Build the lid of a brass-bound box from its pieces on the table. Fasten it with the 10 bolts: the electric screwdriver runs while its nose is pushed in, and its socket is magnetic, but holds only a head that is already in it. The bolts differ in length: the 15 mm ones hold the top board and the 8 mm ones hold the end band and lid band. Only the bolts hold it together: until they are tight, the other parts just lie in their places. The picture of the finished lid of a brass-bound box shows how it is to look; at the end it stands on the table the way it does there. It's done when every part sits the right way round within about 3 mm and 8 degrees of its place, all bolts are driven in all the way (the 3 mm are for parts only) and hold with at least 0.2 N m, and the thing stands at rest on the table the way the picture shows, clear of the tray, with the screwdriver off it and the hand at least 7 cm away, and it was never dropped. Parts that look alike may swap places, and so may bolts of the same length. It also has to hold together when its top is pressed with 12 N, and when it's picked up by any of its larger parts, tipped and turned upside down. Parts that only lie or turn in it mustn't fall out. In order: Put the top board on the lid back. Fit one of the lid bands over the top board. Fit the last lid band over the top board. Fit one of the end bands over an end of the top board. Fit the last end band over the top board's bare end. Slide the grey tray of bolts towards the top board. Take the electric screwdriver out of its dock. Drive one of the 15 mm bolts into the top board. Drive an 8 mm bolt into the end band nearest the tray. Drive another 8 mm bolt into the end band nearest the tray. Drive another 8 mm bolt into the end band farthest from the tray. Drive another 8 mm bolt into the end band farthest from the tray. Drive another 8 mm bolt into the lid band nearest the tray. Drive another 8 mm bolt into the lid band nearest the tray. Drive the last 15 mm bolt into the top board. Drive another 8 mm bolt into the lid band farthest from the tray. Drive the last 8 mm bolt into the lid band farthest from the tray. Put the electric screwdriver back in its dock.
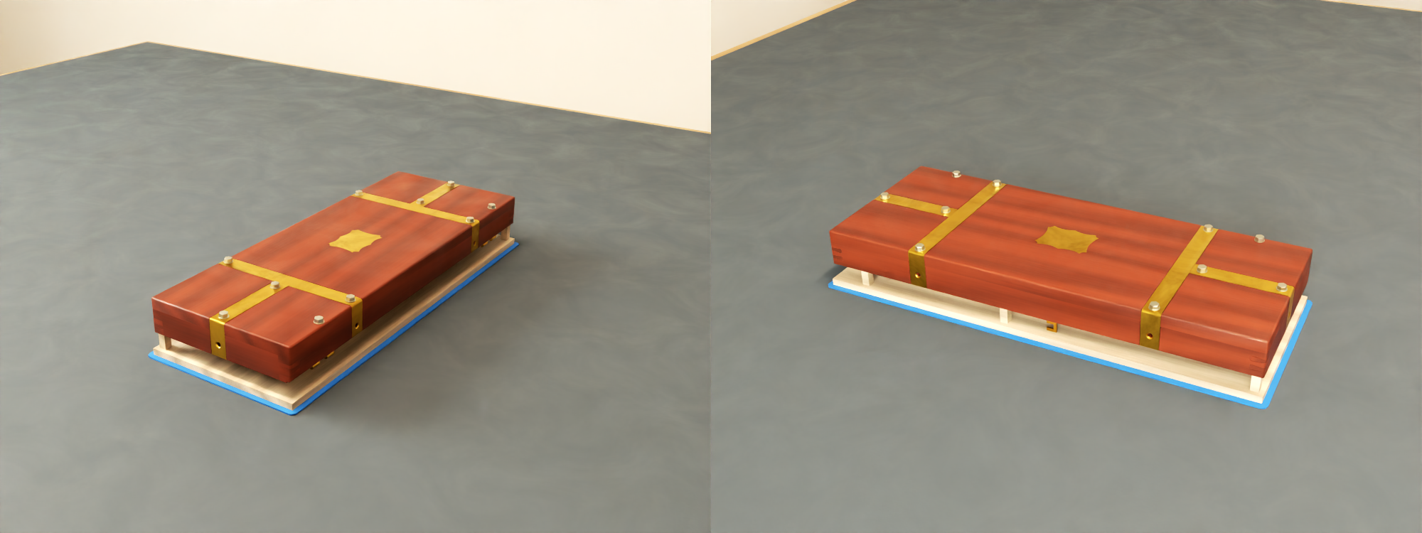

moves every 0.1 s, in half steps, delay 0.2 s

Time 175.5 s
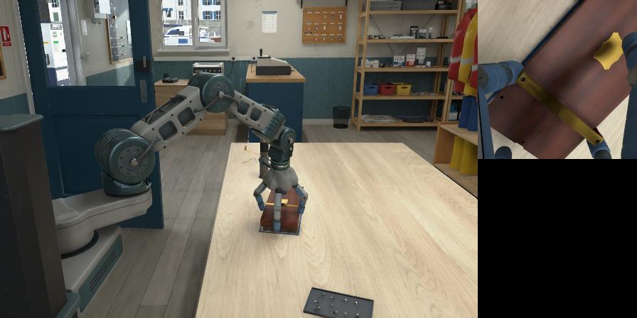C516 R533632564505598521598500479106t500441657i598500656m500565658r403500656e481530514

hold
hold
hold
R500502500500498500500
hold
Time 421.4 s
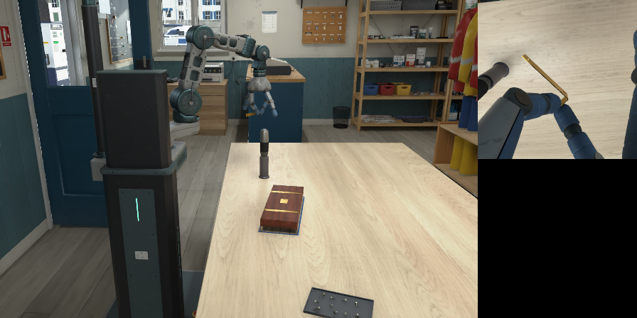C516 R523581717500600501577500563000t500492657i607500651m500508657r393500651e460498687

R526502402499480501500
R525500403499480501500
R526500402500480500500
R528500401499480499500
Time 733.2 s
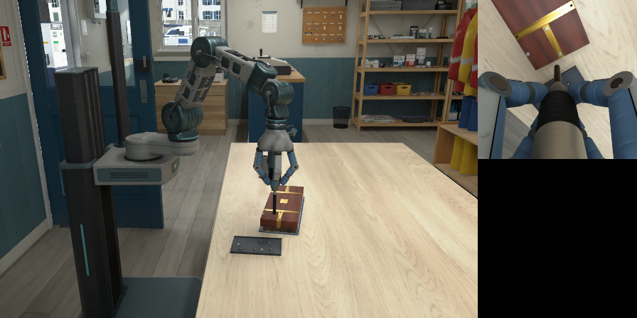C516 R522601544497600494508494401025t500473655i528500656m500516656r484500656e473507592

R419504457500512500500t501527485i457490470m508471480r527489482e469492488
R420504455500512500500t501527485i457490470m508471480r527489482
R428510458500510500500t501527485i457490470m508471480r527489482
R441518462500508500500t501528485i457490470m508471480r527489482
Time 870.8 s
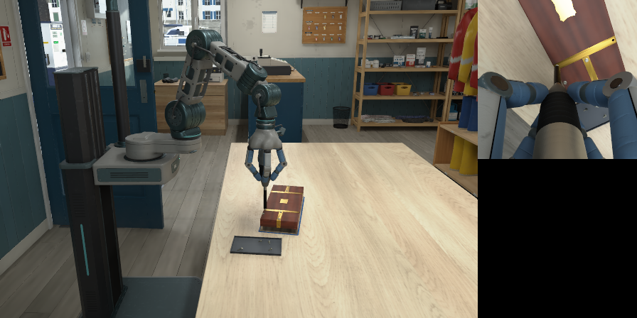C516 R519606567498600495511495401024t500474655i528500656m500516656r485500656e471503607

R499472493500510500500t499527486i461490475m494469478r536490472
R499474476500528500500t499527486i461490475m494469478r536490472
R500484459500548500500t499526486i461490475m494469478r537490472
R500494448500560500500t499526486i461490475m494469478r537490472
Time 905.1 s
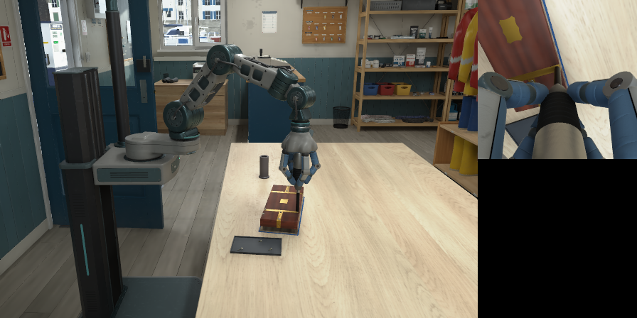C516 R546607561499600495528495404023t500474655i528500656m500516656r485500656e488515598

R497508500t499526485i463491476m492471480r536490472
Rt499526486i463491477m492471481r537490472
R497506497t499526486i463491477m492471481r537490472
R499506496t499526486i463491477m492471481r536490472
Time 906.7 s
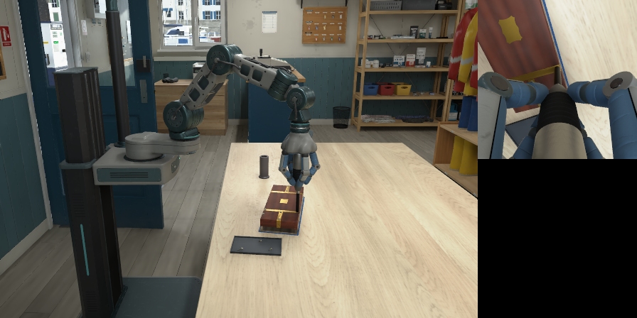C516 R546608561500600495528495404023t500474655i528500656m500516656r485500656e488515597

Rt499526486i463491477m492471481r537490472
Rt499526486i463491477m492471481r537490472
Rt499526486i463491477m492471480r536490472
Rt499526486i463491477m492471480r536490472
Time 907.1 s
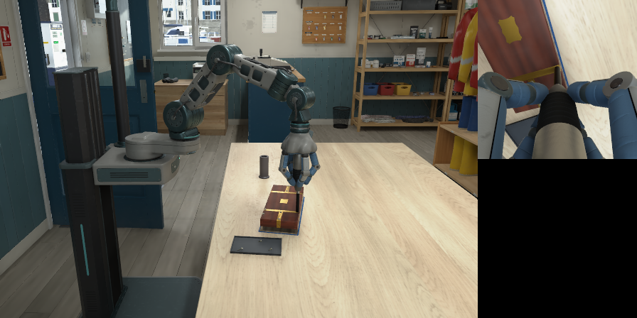C516 R546608561499600495528495404023t500474655i528500656m500516656r485500656e488515597

Rt499526486i463491477m492471481r536490472
Rt499526486i463491477m492471481r537490472
R500508500t499526486i463491477m492471481r537490472
Rt499526486i463491477m492471481r537490472
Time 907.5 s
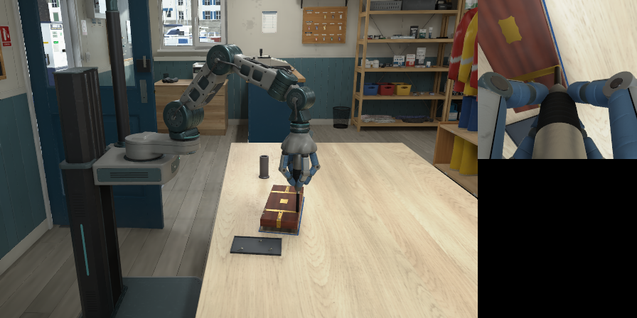C516 R546608561499600495528495404023t500474655i528500656m500516656r485500656e488515597

Rt499526486i463491477m492471480r536490472
Rt499526486i463491477m492471481r536490473
Rt499526486i463491477m492471481r536490472
Rt499526486i463491477m492471481r537490472
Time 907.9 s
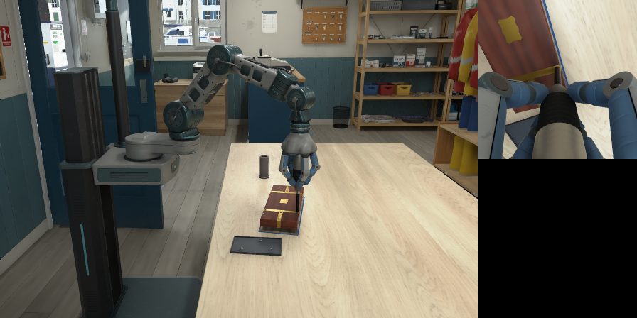C516 R546608561499600495529495404023t500474655i528500656m500516656r485500656e488515597

Rt499526486i463491477m492471481r537490472
Rt499526486i463491477m492471480r536490472
Rt499526486i463491477m492471480r536490472
Rt499526486i463491477m492471481r536490472
Rt499526486i463491477m492471481r537490472
Rt499526486i463491477m492471481r537490472
Rt499526486i463491477m492471480r536490472
Rt499526486i463491477m492471480r536490472
R500504500t499526486i463491477m492471481r536490472
R499498499t499526486i463491477m492471481r537490472
R499494499t499526486i463491477m492471481r537490472
Rt499526486i463491477m492471481r537490472
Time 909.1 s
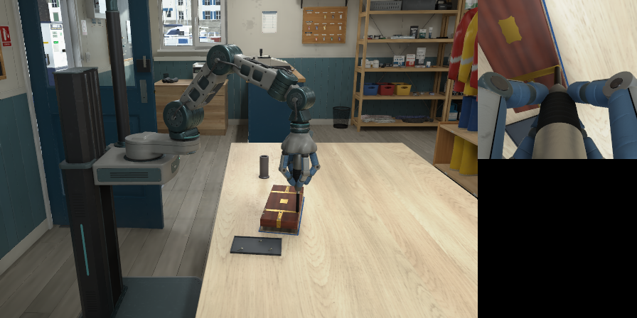C516 R546607561499600495529495404023t500474655i528500656m500516656r485500656e488515597

R499502499t499526486i463491477m492471480r537490471
R500508500t499526486i463491477m492471480r537490471
R500512500t499526486i463491477m492471481r537490472
R500512500t499526486i463491477m492471481r536490472
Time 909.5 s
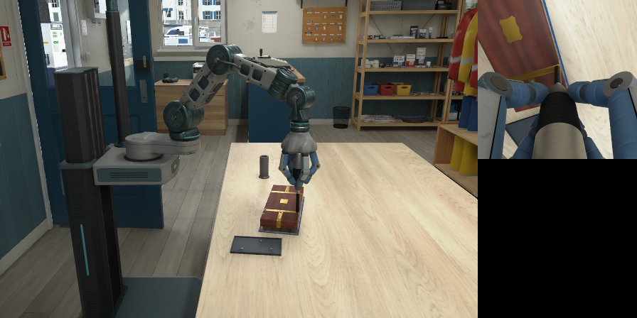C516 R546607561500600495529495404023t500474655i528500656m500516656r485500656e488515597

Rt499526486i463491477m492471480r536490472
Rt499526486i463491477m492471480r536490472
R499504499t499526486i463491477m492471480r537490471
R499500499t499526486i463491477m492471480r537490471
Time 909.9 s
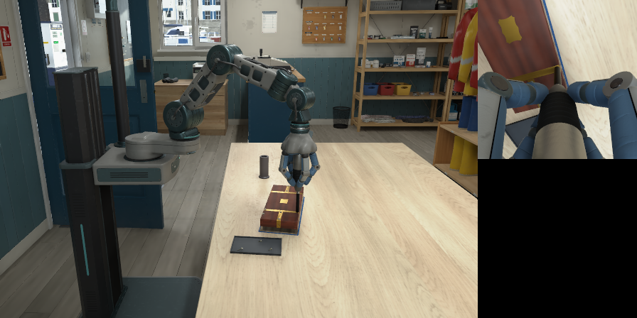C516 R546608561500600495529495404023t500474655i528500656m500516656r485500656e488515597

R500494500t499526486i463491477m492471481r537490472
R500492500t499526486i463491477m492471481r537490472
R500492500t499526486i463491477m492471481r537490472
R499490499t499526486i463491477m492471480r537490471
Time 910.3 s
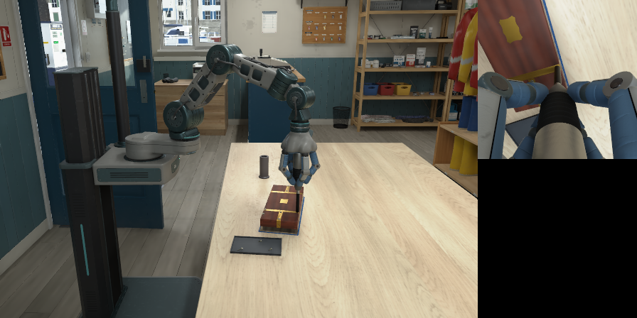C516 R546607561499600495529495404023t500474655i528500656m500516656r485500656e488515597

R499488499t499526486i463491477m492471480r538490470
Rt499526486i463491477m492471480r538490470
Rt499526486i463491477m492471481r537490472
Rt499526486i463491477m492471480r536490472
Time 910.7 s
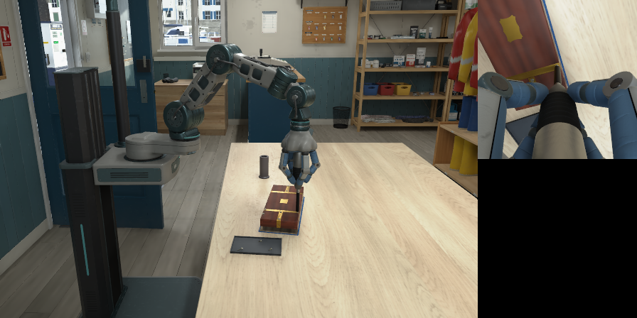C516 R545606561499600495528495404023t500474655i528500656m500516656r485500656e488515598

Rt499526486i463491477m492471480r537490471
Rt499526486i463491477m492471480r537490470
Rt499526486i463491477m492471480r537490471
Rt499526486i463491477m492471480r537490471
Rt499526486i463491477m492471480r537490471
Rt499526486i463491477m492471480r537490471
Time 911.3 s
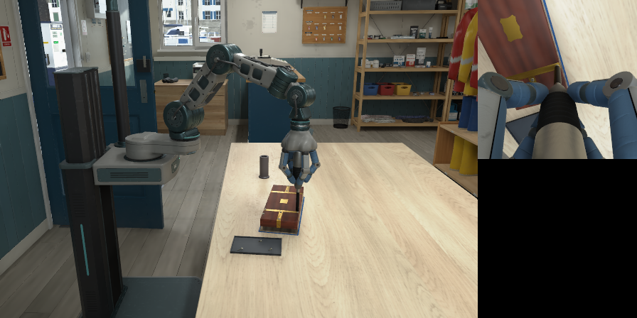C516 R546606561499600495528495404023t500474655i528500656m500516656r485500656e488515598

Rt499526486i463491477m492471480r537490471
R499496501t499526486i463491477m492471480r537490471
R499486501t499526486i463491477m492471480r537490471
R500478500t499526486i463491477m492471480r537490471
R500472500t499526486i463491477m492471480r537490471
R500472500t499526486i463491477m492471480r537490471
R500480500t499526486i463491477m492471480r537490471
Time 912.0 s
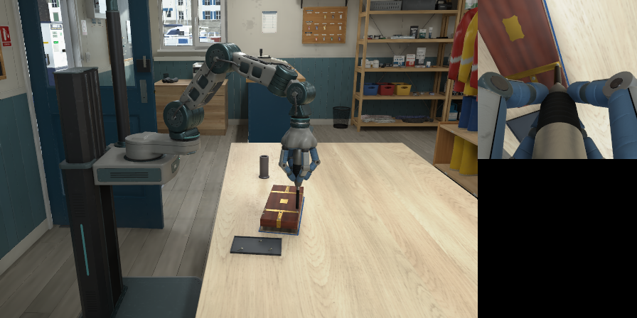C516 R546602561499600495529495404023t500474655i528500656m500516656r485500656e487514598

Rt499526486i463491477m492471480r537490471
Rt499526486i463491477m492471480r537490471
Rt499526486i463491477m492471480r537490471
Rt499526486i463491477m492471480r537490471
Rt499526486i463491477m492471480r537490471
Rt499526486i463491477m492471480r537490471
Rt499526486i463491477m492471480r537490471
Rt499526486i463491477m492471480r537490471
Rt499526486i463491477m492471480r537490471
Rt499526486i463491477m492471480r537490471
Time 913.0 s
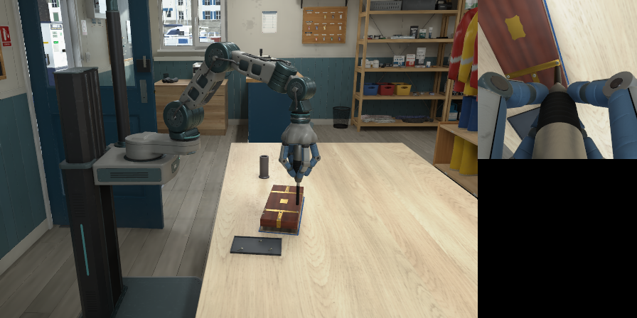C516 R546600561499600495528495404023t500474655i528500656m500516656r485500656e486513598

Rt499526486i463491477m492471480r537490471
Rt499526486i463491477m492471480r537490471
Rt499526486i463491477m492471480r537490471
Rt499526486i463491477m492471480r537490471
Rt499526486i463491477m492471480r537490471
Rt499526486i463491477m492471480r537490471
Rt499526486i463491477m492471480r537490471
Rt499526486i463491477m492471480r537490471
Rt499526486i463491477m492471480r537490471
Rt499526486i463491477m492471480r537490471
Rt499526486i463491477m492471480r537490471
Rt499526486i463491477m492471480r537490471
Rt499526486i463491477m492471480r537490471
Rt499526486i463491477m492471480r537490471
Rt499526486i463491477m492471480r537490471
Rt499526486i464491477m492471480r537490471
Rt499526486i464491477m492471480r537490471
Rt499526486i464491477m492471480r537490471
Rt499526486i463491477m492471480r537490471
Rt499526486i464491477m492471480r537490471
Rt499526486i464491477m492471480r537490471
Rt499526486i464491477m492471480r537490471
Rt499526486i464491477m492471480r537490471
Rt499526486i464491477m492471480r537490471
Rt499526486i464491477m492471480r537490471
Rt499526486i464491477m492471480r537490471
Rt499526486i464491477m492471480r537490471
Rt499526486i464491477m492471480r537490471
Rt499526486i464491477m492471480r537490471
Rt499526486i464491477m492471480r537490471
Rt499526486i464491477m492471480r537490471
Rt499526486i464491477m492471480r537490471
Rt499526486i464491477m492471480r537490471
Rt499526486i464491477m492471480r537490471
Rt499526486i464491477m492471480r537490471
Rt499526486i464491477m492471480r537490471
Rt499526486i464491477m492471480r537490471
Rt499526486i464491477m492471480r537490471
Rt499526486i464491477m492471480r537490471
Rt499526486i464491477m492471480r537490471
Rt499526486i464491477m492471480r537490471
Rt499526486i464491477m492471480r537490471
Rt499526485i464491477m492471480r537490470
R490498493500510500500t499526485i464491477m492471480r537490470
R478500482500526500500t499526486i464491477m492471480r537490471
R460500469500542500500t499526486i464491477m492471480r537490471
R446500457500556500500t499526486i464491477m492471480r537490471
R439498453500562500500t499526486i464491477m492471480r537490471
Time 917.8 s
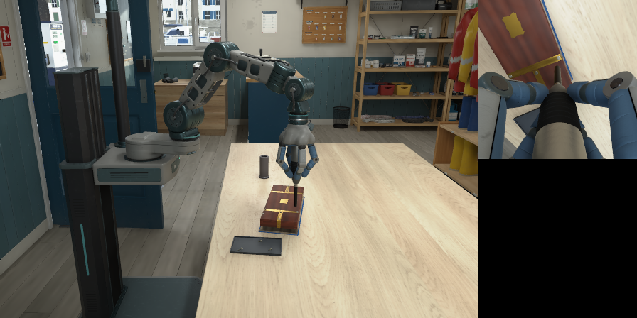C516 R541601557498600495511495401023t500474655i528500656m500516656r485500656e485513597

R438498454500564500500t499526485i464491477m492471480r537490470
R439500455500566500500t499526485i464491477m492471480r537490470
R441502454500566500500t499526486i464491477m492471480r537490471
R441504454500566500500t499526486i464491477m492471480r537490471
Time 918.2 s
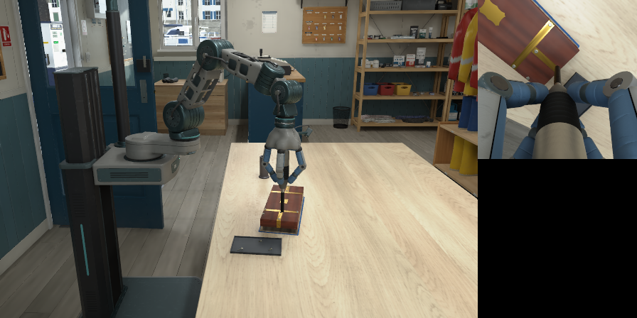C516 R528601547496600496465495407023t500474655i528500656m500516656r485500656e479511593

R441504457500564500500t499526486i464491477m492471480r537490471
R442502458500564500500t499526485i464491477m492471480r537490470
R442502455500566500500t499526485i464491477m492471480r537490470
R442502453500566500500t499526486i464491477m492471480r537490471
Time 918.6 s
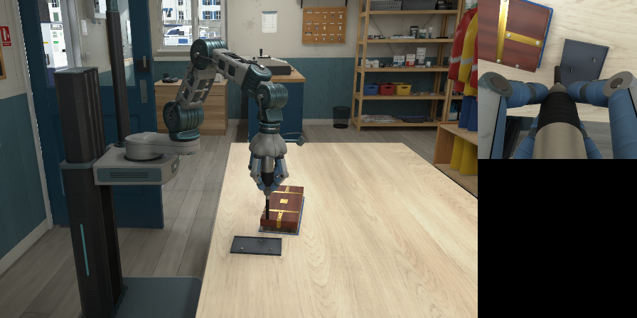C516 R516602538495600499425495434023t500474655i528500656m500516656r485500656e475510589

R442502453500564500500t499526486i464491477m492471480r537490471
R448508458500558500500t499526485i464491477m492471480r537490470
R457518466500548500500t499526485i464491477m492471480r537490470
R474526478499532501500t499526485i464491477m492471480r537490470
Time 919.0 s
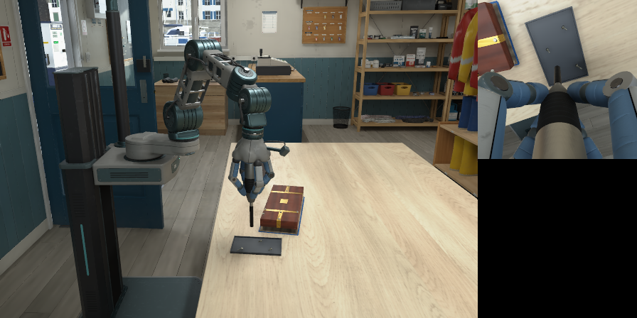C516 R504604528495600502403496475023t500474655i528500656m500516656r485500656e470511583

R489530491t499526486i464491477m492471480r537490471
R497522500t499526486i464491477m492471480r537490471
R500508503500500500500t499526485i464491477m492471480r537490470
Rt499526485i464491477m492471480r537490470
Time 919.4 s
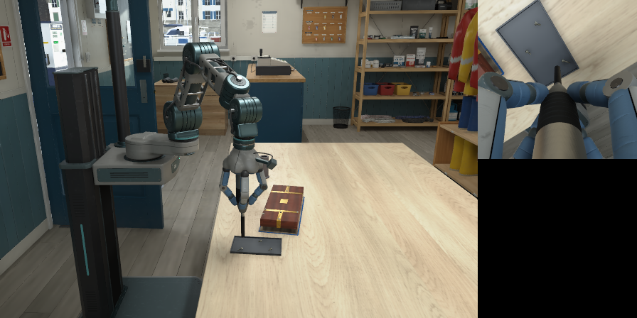C516 R500610525495600502401495489023t500474655i528500656m500516656r485500656e470513580

R500498500t499526486i464491477m492471480r537490471
Rt499526486i464491477m492471480r537490471
Rt499526485i464491477m492471480r537490470
Rt499526485i464491477m492471480r537490470
Rt499526486i464491477m492471480r537490471
Rt499526486i464491477m492471480r537490471
Rt499526485i464491477m491471480r537490470
Rt499526485i464491477m491471480r537490470
Rt499526486i464491477m491471480r537490471
Rt499526486i464491477m491471480r537490471
Rt499526486i464491477m491471480r537490470
Rt499526485i464491477m491471480r537490470
Rt499526485i464491477m491471480r537490470
Rt499526486i464491477m491471480r537490471
Rt499526486i464491477m491471480r537490471
Rt499526486i464491477m491471480r537490470
Rt499526486i464491477m491471480r537490470
Rt499526485i464491477m491471480r537490470
Rt499526485i464491477m491471480r537490470
Rt499526486i464491477m491471480r537490471
Rt499526486i464491477m491471480r537490471
Rt499526486i464491477m491471480r537490470
Rt499526486i464491477m491471480r537490470
Rt499526485i464491477m491471480r537490470
Rt499526486i464491477m491471480r537490471
Rt499526486i464491477m491471480r537490471
Rt499526486i464491477m491471480r537490470
R499500499t499526486i464491477m491471480r537490470
R496512490t499526485i464491477m491471480r537490470
R493524484t499526485i464491477m491471480r537490470
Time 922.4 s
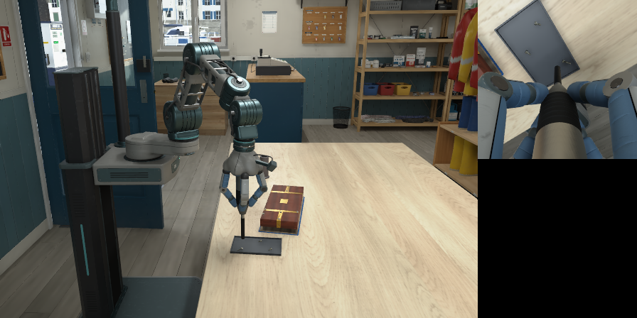C516 R500610525495600502401495489023t500474655i528500656m500516656r485500656e470513579

R493526484t499526486i464491477m491471480r537490471
R496520490499498499500t499526486i464491477m491471480r537490470
R499512496499494499500t499526486i464491477m491471480r537490470
R500508500500490500500t499526485i464491477m491471480r537490470
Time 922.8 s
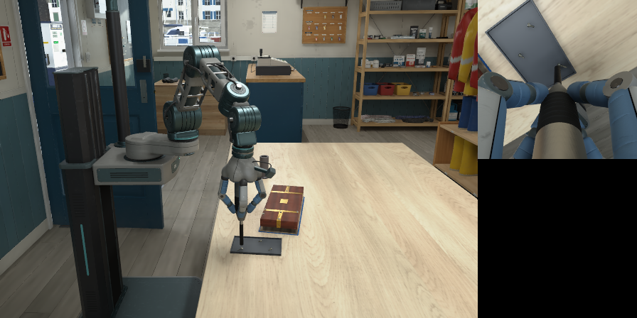C516 R499615522495600502401495489023t500474655i528500656m500516656r485500656e471516576

R503504503500480500500t499526486i464491477m491471480r537490471
R507504504500468500500t499526486i464491477m491471480r537490471
R510504505500462500500t499526485i464491477m491471480r537490471
R510504505500462500500t499526485i464491477m491471480r537490471
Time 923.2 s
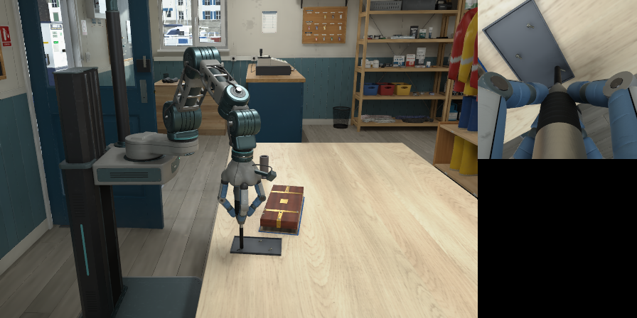C516 R499617522495600501403495478023t500474655i528500656m500516656r485500656e471516576

R508502503500462500500t499526485i464491477m491471480r537490471
R508502503500462500500t499526486i464491477m491471480r537490471
R510502505501462499500t499526486i464491477m491471480r537490471
R510502505503460500500t499526486i464491477m491471480r537490471
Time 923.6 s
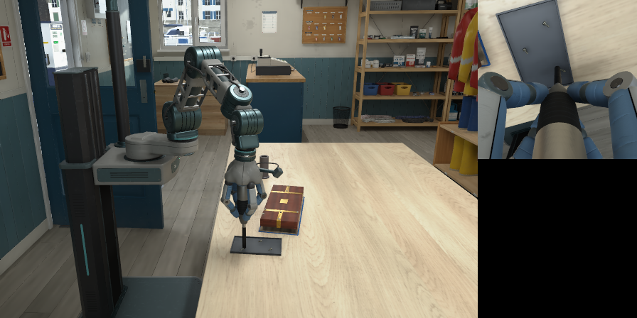C516 R501617522495600499412495452023t500474655i528500656m500516656r485500656e472515576

R511502503501460501500t499526486i464491477m491471480r537490471
R511504503500462500500t499526486i464491477m491471480r537490471
R510504505500462500500t499526486i464491477m491471480r537490471
R510504505501462499500t499526486i464491477m491471480r537490471
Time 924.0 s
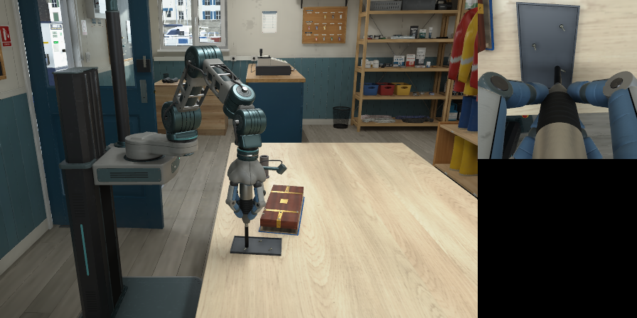C516 R503617523494600498429495429023t500474655i528500656m500516656r485500656e473515576

R510502505501462499500t499526485i464491477m491471480r537490471
R510502505500462500500t499526486i464491477m491471480r537490471
R510502505500460500500t499526486i464491477m491471480r537490471
R511504503500460500500t499526486i464491477m491471480r537490471
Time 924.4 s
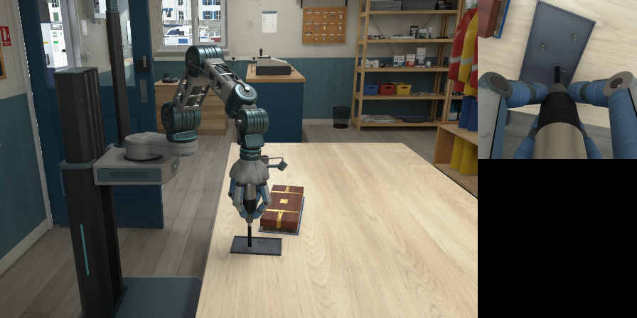C516 R505617524496600497451495413023t500474655i528500656m500516656r485500656e473515577

R511504503503462500500t499526486i464491477m491471480r537490471
R511502503503462500500t499526486i464491477m491471480r537490471
R508502503500462500500t499526486i464491477m491471480r537490471
R508502503500462500500t499526486i464491477m491471480r537490471
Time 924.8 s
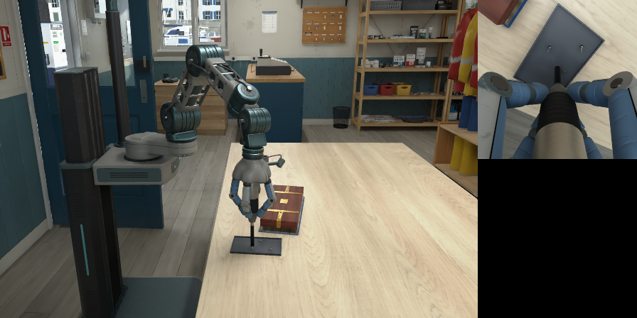C516 R508617524496600496477495403023t500474655i528500656m500516656r485500656e474515577

R510504505500462500500t499526486i464491477m491471480r537490471
R511504503500462500500t499526486i464491477m491471480r537490471
R511502506500462500500t499526486i464491477m491471480r537490471
R511502506501460499500t499526486i464491477m491471480r537490471
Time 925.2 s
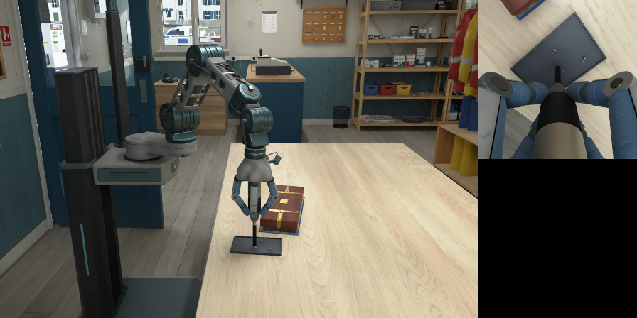C516 R509617525498600495505495400023t500474655i528500656m500516656r485500656e474514577

R511502506501460499500t499526486i464491477m491471480r537490471
R513502505500462500500t499526486i464491477m491471480r537490471
R513502505500462500500t499526486i464491477m491471480r537490471
R513502505501462501500t499526486i464491477m491471480r537490471
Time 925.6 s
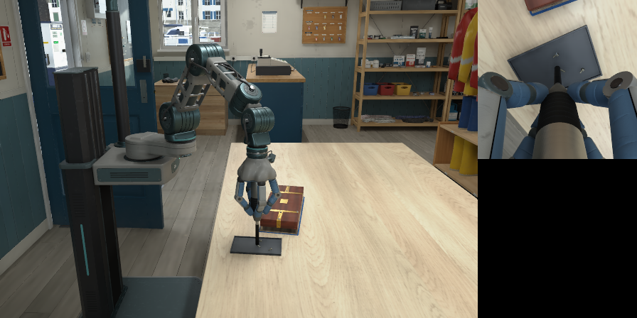C516 R512617526500600494532495406023t500474655i528500656m500516656r485500656e474514577

R511502503503462500500t499526486i464491477m491471480r537490471
R511504503501462499500t499526486i464491477m491471480r537490471
R513504505500462500500t499526486i464491477m491471480r537490471
R512504508500462500500t499526486i464491477m491471480r537490471
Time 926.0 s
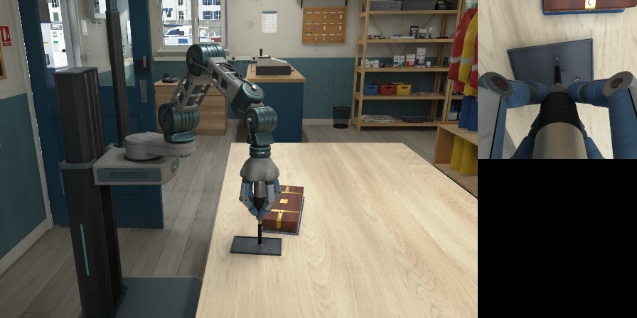C516 R514617526501600495557495418023t500474655i528500656m500516656r485500656e474514577

R514504506500462500500t499526486i464491477m491471480r537490471
R513502505501460499500t499526486i464491477m491471480r537490471
R513502505501460499500t499526486i464491477m491471480r537490471
R511504506500462500500t499526486i464491477m491471480r537490471
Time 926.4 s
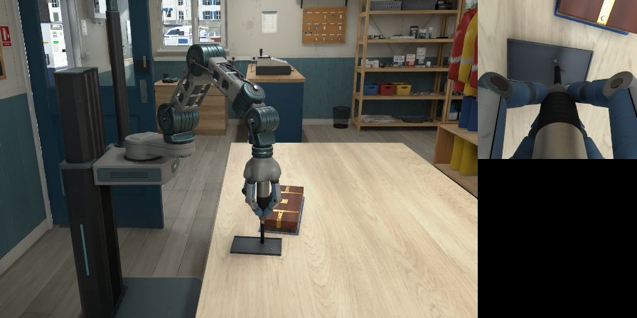C516 R517617527502600495577495437023t500474655i528500656m500516656r485500656e474514576

R512504508500462500500t499526486i464491477m491471480r537490471
R512502508500462500500t499526486i464491477m491471480r537490471
R511502506501462499500t499526486i464491477m491471480r537490471
R511502506501462499500t499526486i464491477m491471480r537490471
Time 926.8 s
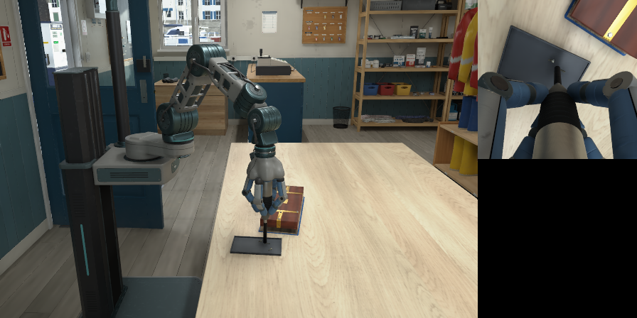C516 R519617528503600496592495461023t500474655i528500656m500516656r485500656e475514576

R511502506500462500500t499526486i464491477m491471480r537490471
R512502508500462500500t499526486i464491478m491471480r537490471
R514502506500462500500t499526486i464491478m491471480r537490471
R513502505500462500500t499526486i464491477m491471480r537490471
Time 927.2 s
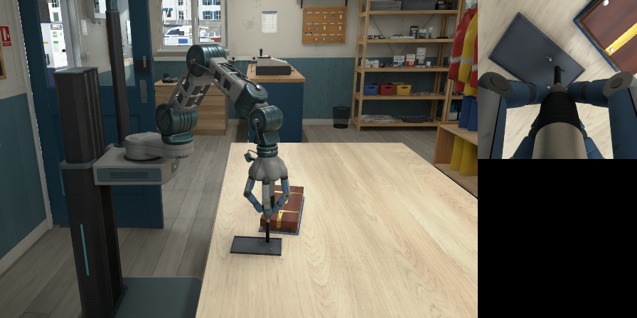C516 R521617529504600497599495487023t500474655i528500656m500516656r485500656e475514575

R513504505501462499500t499526486i464491477m491471480r537490470
R511504506501462499500t499526486i464491477m491471480r537490470
R511502509500462500500t499526486i464491477m491471480r537490471
R511502509500462500500t499526486i464491477m491471480r537490471
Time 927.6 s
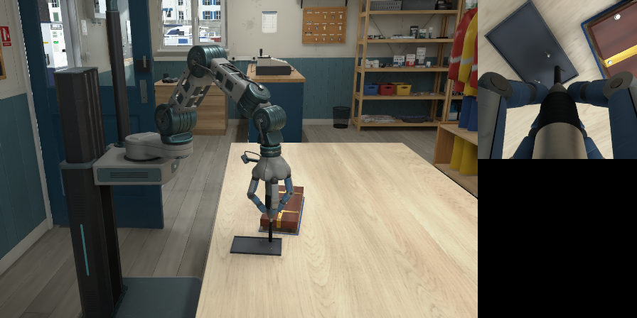C516 R524617530505600498599495515023t500474655i528500656m500516656r485500656e475515574

R512502508500464500500t499526486i464491477m491471480r537490471
R511502506501470499500t499526486i464491478m491471480r537490471
R510502510501482499500t499526486i464491477m491471480r537490470
R504502513t499526486i464491477m491471480r537490470
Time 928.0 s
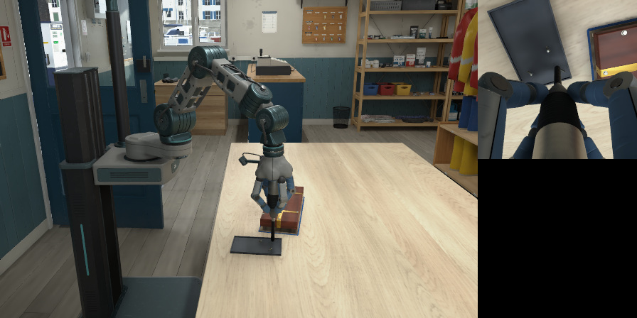C516 R526617532505600500591496541023t500474655i528500656m500516656r485500656e476516574

R499504514t499526486i464491477m491471480r537490471
R494504514t499526486i464491478m491471480r536490472
R492502515t499526486i464491477m491471480r536490472
R492502515t499526486i464491477m491471480r536490472
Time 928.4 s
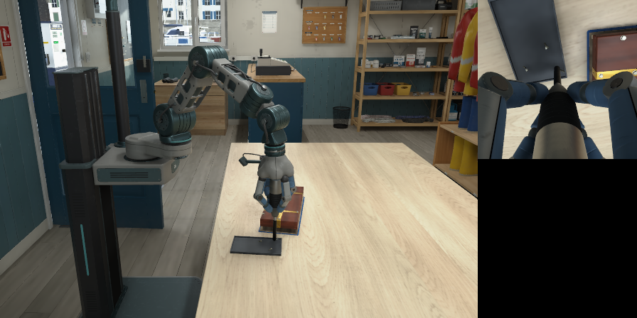C516 R526617533506600499589495546023t500474655i528500656m500516656r485500656e476515575

R495500510t499526486i464491478m491471480r536490472
R498500507t499526486i464491477m491471480r537490471
R498498507t499526486i464491477m491471480r537490471
R497496506t499526486i464491477m491471480r537490471
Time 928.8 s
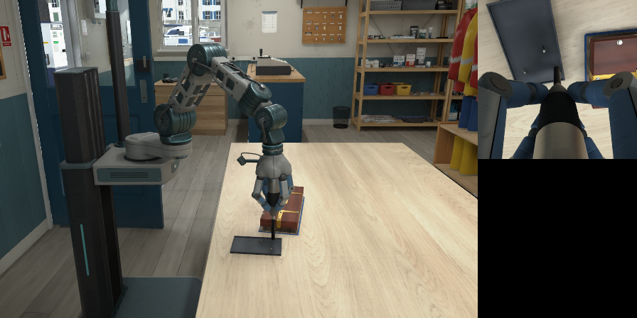C516 R525616535506600499589495546023t500474655i528500656m500516656r485500656e475514576

R499488501t499526486i464491477m491471480r537490470
R500484500t499526486i464491478m491471480r537490471
R500486500t499526486i464491477m491471480r537490470
Rt499526486i464491477m491471480r537490470
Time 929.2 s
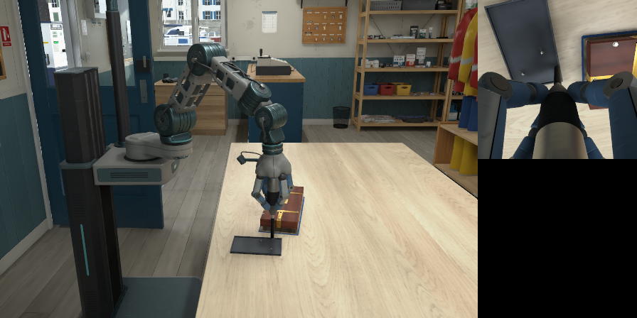C516 R525615536506600500589495546023t500474655i528500656m500516656r485500656e474513577

Rt499526486i464491477m491471480r537490470
Rt499526486i464491478m491471480r537490471
Rt499526486i464491478m491471480r537490471
Rt499526486i464491477m491471480r537490470
Rt499526486i464491477m491471480r537490470
